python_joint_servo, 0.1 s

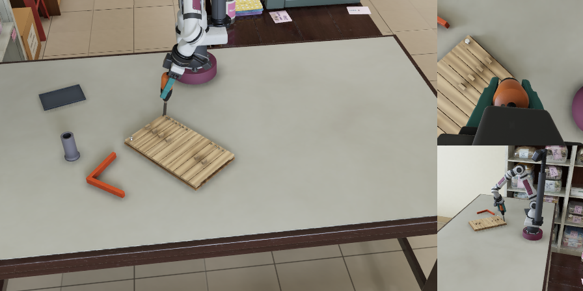R joints 3 22 118 -47 64 99, 300 -115 145, -18 -40 -90, -98 18 12, 37. Camera 1654 -99 1130, -73 8 -67, 12 99 -1
arm.servo_j([0.055, 0.383, 2.051, -0.822, 1.114, 1.727])
arm.gripper.move(0.037)

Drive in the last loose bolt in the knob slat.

arm.servo_j([0.185, 0.258, 2.184, -0.707, 0.916, 1.658])
arm.gripper.move(0.027)
